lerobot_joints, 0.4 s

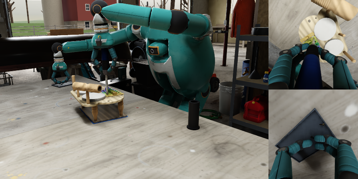R joints 55 69 -24 66 -109 90 -151, 529 -523 9, 0 -1 -100, 89 -45 0, 4, tips 0 -11 129, 12 10 130, -12 10 131. L joints 108 49 -64 72 -88 103 2, 589 153 205, -4 1 -100, 69 -72 -4, 17, tips 0 18 145, 12 -18 146, -12 -15 147. Torso joints 414. Base. Camera 1105 1008 383, -59 -76 -26, -79 62 -3
{"right_j1.pos": 55.0, "right_j2.pos": 68.8, "right_j3.pos": -24.1, "right_j4.pos": 66.5, "right_j5.pos": -108.9, "right_j6.pos": 90.2, "right_j7.pos": -151.5, "right_grip.pos": 3, "right_thumb_x.pos": 0.0, "right_thumb_y.pos": -11.0, "right_thumb_z.pos": 129.3, "right_index_x.pos": 11.5, "right_index_y.pos": 10.1, "right_index_z.pos": 130.2, "right_middle_x.pos": -11.5, "right_middle_y.pos": 10.1, "right_middle_z.pos": 130.7, "left_j1.pos": 107.7, "left_j2.pos": 48.9, "left_j3.pos": -63.6, "left_j4.pos": 72.3, "left_j5.pos": -88.0, "left_j6.pos": 102.6, "left_j7.pos": 1.6, "left_grip.pos": 13, "left_thumb_x.pos": 0.0, "left_thumb_y.pos": 17.7, "left_thumb_z.pos": 144.6, "left_index_x.pos": 11.5, "left_index_y.pos": -18.1, "left_index_z.pos": 145.6, "left_middle_x.pos": -11.5, "left_middle_y.pos": -14.5, "left_middle_z.pos": 146.8, "t1.pos": 414.4, "forward.pos": 0.0, "left.pos": 0.0, "turn_left.pos": 0.0}

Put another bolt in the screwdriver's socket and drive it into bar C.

{"right_j1.pos": 54.9, "right_j2.pos": 68.3, "right_j3.pos": -24.5, "right_j4.pos": 66.0, "right_j5.pos": -109.2, "right_j6.pos": 89.4, "right_j7.pos": -151.9, "right_grip.pos": 5, "right_thumb_x.pos": 0.0, "right_thumb_y.pos": -12.2, "right_thumb_z.pos": 129.3, "right_index_x.pos": 11.5, "right_index_y.pos": 11.7, "right_index_z.pos": 130.3, "right_middle_x.pos": -11.5, "right_middle_y.pos": 11.6, "right_middle_z.pos": 130.8, "left_j1.pos": 107.8, "left_j2.pos": 48.9, "left_j3.pos": -63.6, "left_j4.pos": 72.3, "left_j5.pos": -88.1, "left_j6.pos": 102.7, "left_j7.pos": 1.7, "left_grip.pos": 2, "left_thumb_x.pos": 0.0, "left_thumb_y.pos": -8.4, "left_thumb_z.pos": 130.6, "left_index_x.pos": 11.5, "left_index_y.pos": 9.1, "left_index_z.pos": 131.7, "left_middle_x.pos": -11.5, "left_middle_y.pos": 0.4, "left_middle_z.pos": 140.8, "t1.pos": 414.5, "forward.pos": 0.0, "left.pos": 0.2, "turn_left.pos": 0.0}
